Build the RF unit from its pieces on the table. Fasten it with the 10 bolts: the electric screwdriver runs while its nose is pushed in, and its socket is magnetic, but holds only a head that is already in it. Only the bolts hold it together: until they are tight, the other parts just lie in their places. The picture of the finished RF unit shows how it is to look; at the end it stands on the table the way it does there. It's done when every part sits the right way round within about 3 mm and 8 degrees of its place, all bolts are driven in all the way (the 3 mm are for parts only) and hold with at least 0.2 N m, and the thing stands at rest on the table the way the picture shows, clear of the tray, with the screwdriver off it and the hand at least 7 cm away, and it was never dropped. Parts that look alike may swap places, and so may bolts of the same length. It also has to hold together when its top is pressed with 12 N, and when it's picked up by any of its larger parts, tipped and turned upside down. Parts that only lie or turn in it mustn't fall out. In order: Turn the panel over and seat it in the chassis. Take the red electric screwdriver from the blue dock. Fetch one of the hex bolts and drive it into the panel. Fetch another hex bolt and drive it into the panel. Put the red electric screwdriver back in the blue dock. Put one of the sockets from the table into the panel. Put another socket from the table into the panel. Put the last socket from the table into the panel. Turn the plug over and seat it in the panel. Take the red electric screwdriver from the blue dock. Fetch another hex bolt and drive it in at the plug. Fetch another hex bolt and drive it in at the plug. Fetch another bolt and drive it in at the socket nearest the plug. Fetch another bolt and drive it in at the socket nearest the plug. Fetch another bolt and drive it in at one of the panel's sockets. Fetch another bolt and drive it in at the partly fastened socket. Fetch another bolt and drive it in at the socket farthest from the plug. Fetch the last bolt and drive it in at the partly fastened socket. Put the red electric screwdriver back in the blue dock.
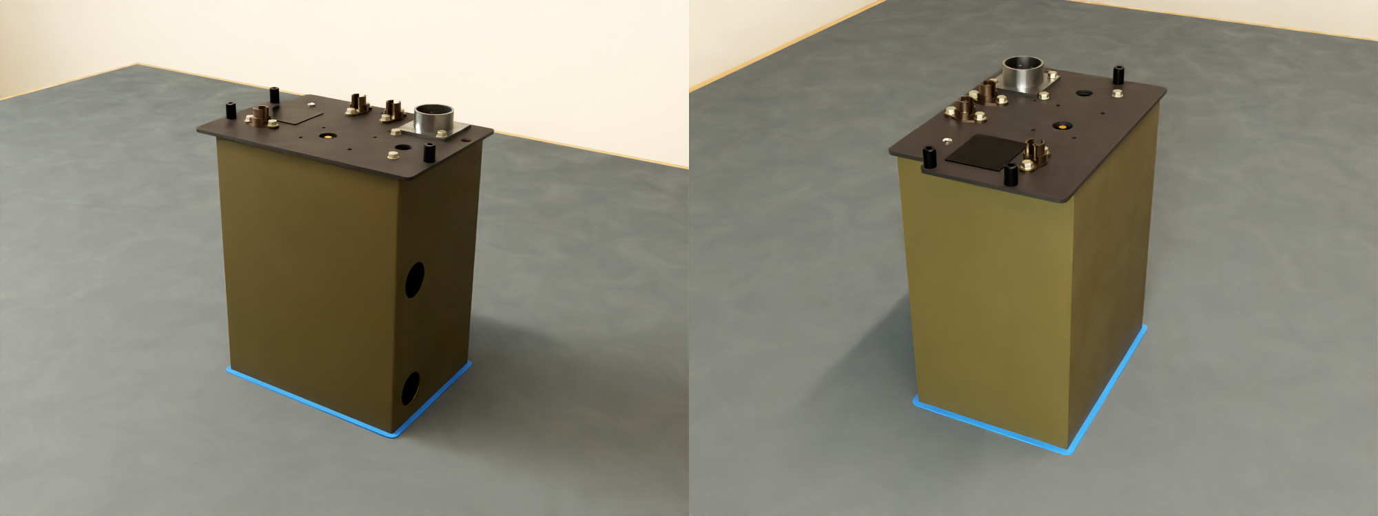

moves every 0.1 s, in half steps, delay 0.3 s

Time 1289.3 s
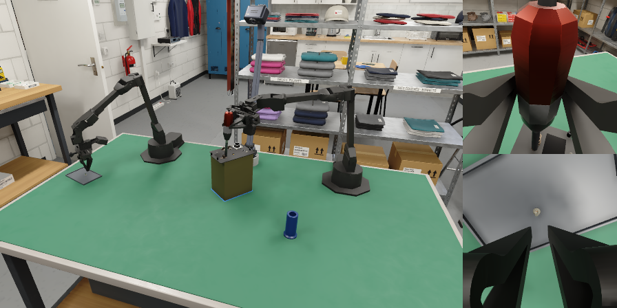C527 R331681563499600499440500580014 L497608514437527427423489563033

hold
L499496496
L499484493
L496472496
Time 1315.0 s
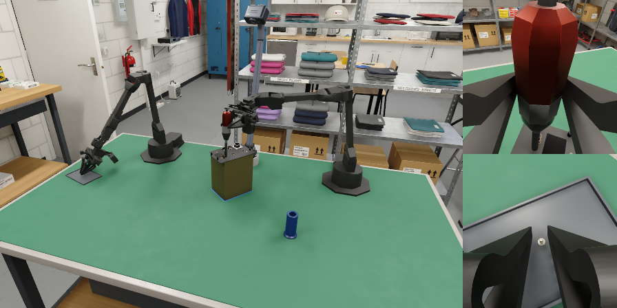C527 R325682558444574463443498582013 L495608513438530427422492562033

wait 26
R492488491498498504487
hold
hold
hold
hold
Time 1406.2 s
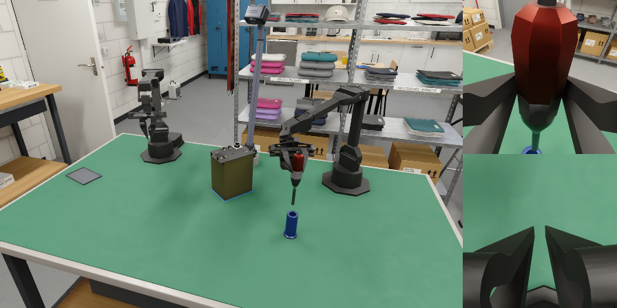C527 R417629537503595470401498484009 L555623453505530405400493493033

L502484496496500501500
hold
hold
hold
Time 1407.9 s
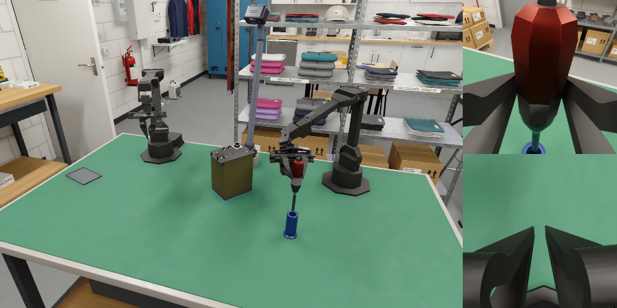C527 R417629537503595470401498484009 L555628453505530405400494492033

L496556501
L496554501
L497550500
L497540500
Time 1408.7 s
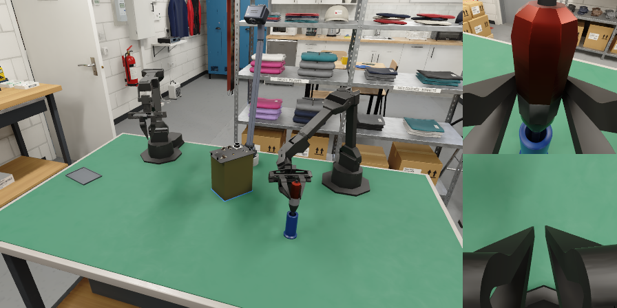C527 R417629537503595470401498484009 L556648454506530405401494492033

hold
hold
hold
hold
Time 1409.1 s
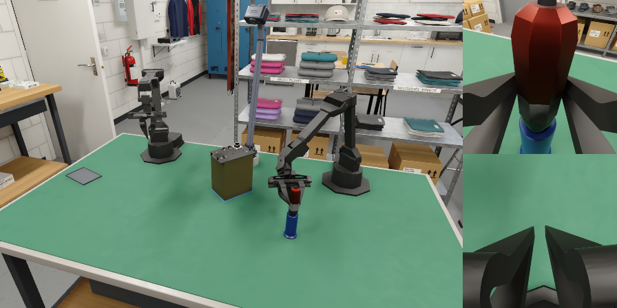C527 R417629537503595470401498484009 L556653454506530405400495492033

hold
L497484500494500503529
hold
L497486500
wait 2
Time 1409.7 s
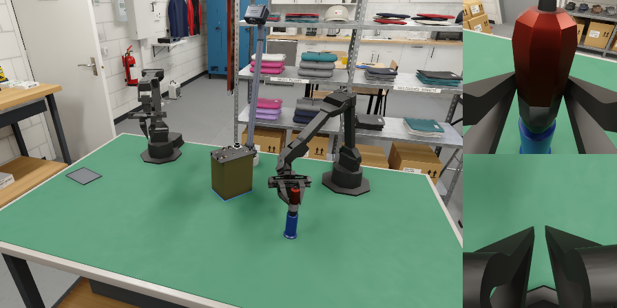C527 R417629537503595470401498484009 L556652454506529405400495492041

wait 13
L496488501
L498480515
L502468534497500503500
L501460562498500504500
L498450586501498510500
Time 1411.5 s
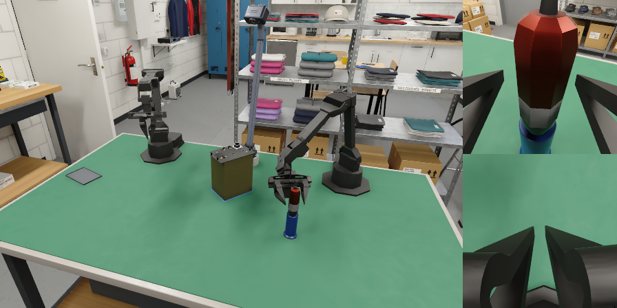C527 R417629537503595470401498484009 L556652453506529404400495492062

L503450585509488530500
L512450571521478552500
L527452546529464569500
L537454528531456575500
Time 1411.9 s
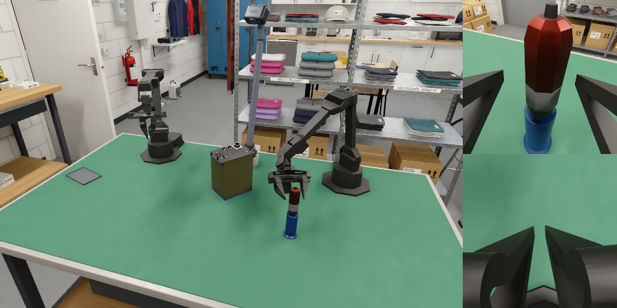C527 R417629537503595470401498484009 L556650460507529405401495491062

L535456520531452578500
L538458514530450579500
L538458514528446577500
L536458515528444575500
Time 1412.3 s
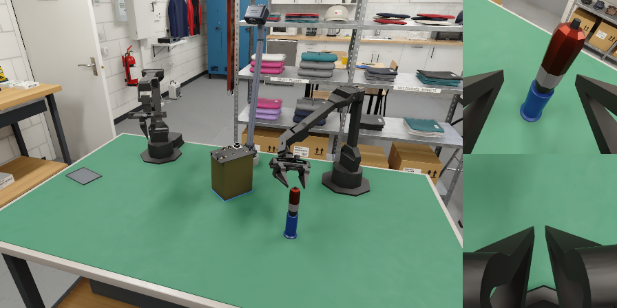C527 R417629537503595470401498484009 L560646470511545411408471474062

L533458518527444573500
L533458518527442570500
L532456520526440569500
L530456521526436566500
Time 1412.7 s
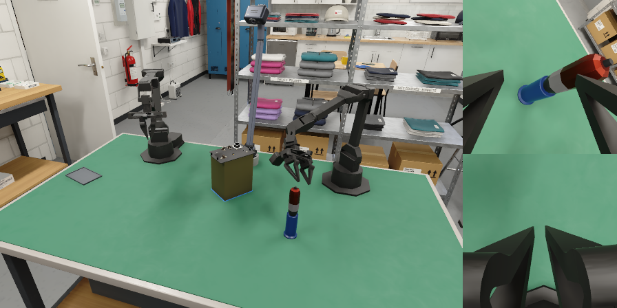C527 R417629537503595470401498484009 L566643473514564425436448444062

L529454519526436566500
L528454521526434563500
L526454519527434562500
L525454521528432559500
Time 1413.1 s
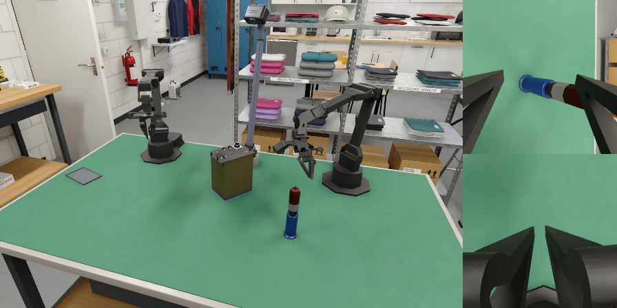C527 R417629537503595470401498484009 L572640477512580440478444420062

L522454523528434559500
L519452523528434556500
L516452520526438552500
L514454517525444545500
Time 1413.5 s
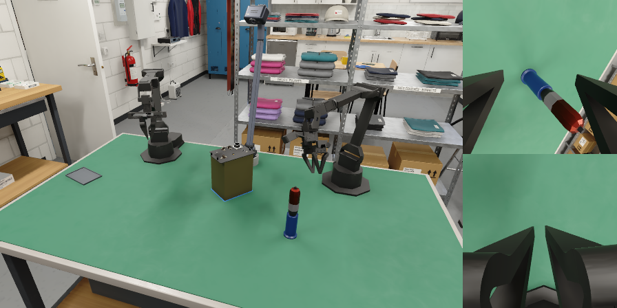C527 R417629537503595470401498484009 L577637481504591458524458413062

L511458515523452539500
L509460513517460533500
L507464510513466529500
L504466507509472524500
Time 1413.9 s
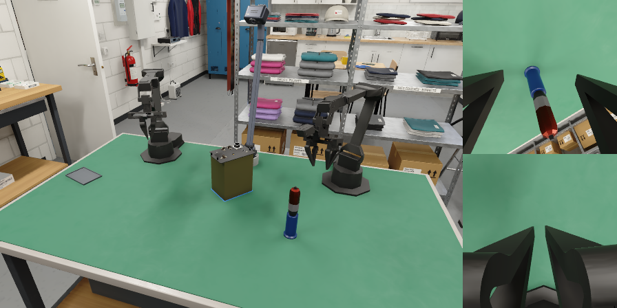C527 R417629537503595470401498484009 L580633485493596473562483423062

L501472501505482517500
hold
hold
hold
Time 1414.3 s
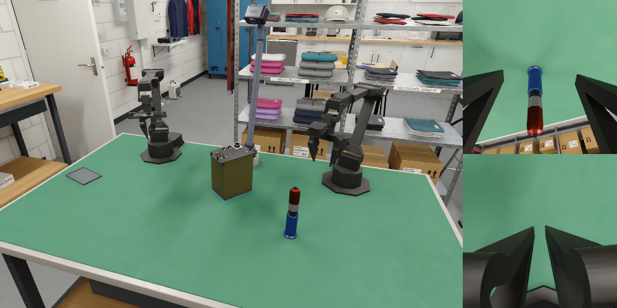C527 R417629537503595470401498484009 L581631487484597481577500436062

L499478496
hold
hold
hold
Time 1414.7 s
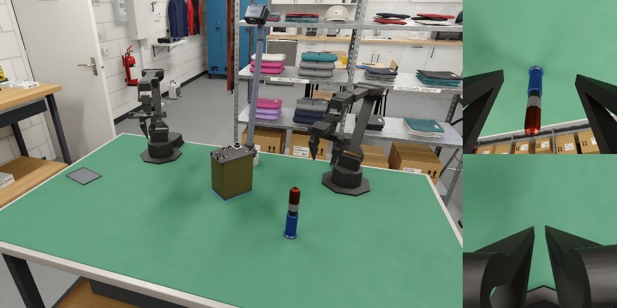C527 R417629537503595470401498484009 L582631488482597483579504439062

hold
hold
hold
hold
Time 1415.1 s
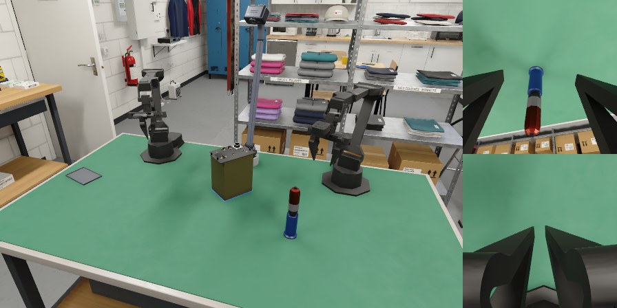C527 R417629537503595470401498484009 L582631488482597483579504439062

hold
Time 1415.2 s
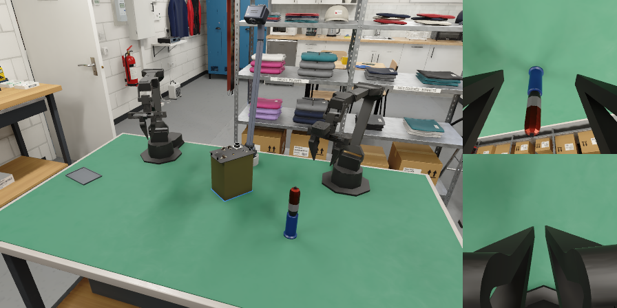C527 R417629537503595470401498484009 L582631488482597483579504439062

hold
hold
L499478496
done
